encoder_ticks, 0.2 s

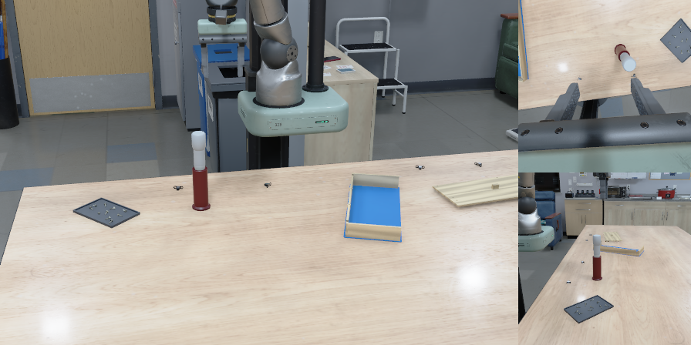R joints 56 21 37 89 -13 74 -13, 490 -239 366, 0 0 -100, -7 -100 0, 70. Torso joints 516. Base. Camera 2038 -454 771, -90 18 -39, 19 98 0
2682,2289,2468,3056,1898,2895,1902,70,516,0,0,2048

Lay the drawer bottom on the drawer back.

2635,2259,2463,3119,1915,2856,2015,30,516,0,0,2048
